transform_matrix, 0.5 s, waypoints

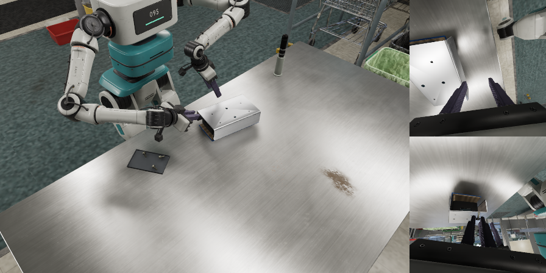R 441 -90 873, -8 84 -54, -98 3 20, 14. L 384 109 862, 10 40 -91, -95 31 3, 64. Base. Camera 1125 -831 1745, -46 54 -70, 76 65 1
right matrix: -0.181 -0.980 -0.081 0.441 -0.541 0.030 0.841 -0.090 -0.822 0.196 -0.535 0.873; gripper: 0.014
left matrix: -0.296 -0.950 0.099 0.384 -0.861 0.310 0.403 0.109 -0.414 0.034 -0.910 0.862; gripper: 0.064
base: 0.000 0.000 0.000

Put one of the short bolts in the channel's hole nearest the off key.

right matrix: 0.027 -0.994 -0.103 0.462 -0.233 -0.107 0.967 -0.007 -0.972 -0.002 -0.234 0.882; gripper: 0.008
left matrix: -0.296 -0.950 0.098 0.384 -0.861 0.310 0.403 0.109 -0.414 0.035 -0.910 0.862
